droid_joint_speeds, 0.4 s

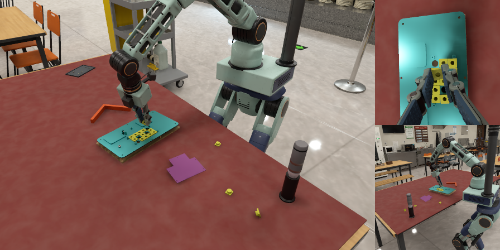R joints 3 49 -11 84 -5 64 -17, 503 -145 87, -32 -16 -93, -18 98 -11, 18. Torso joints 329. Base. Camera 1086 568 671, -63 -54 -56, -65 76 -1

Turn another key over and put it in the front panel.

[0.15, -0.18, 0.11, 0.22, 0.31, -0.53, 0.08, 0.91, 0.000, 0.000, 0.000, 0.000]
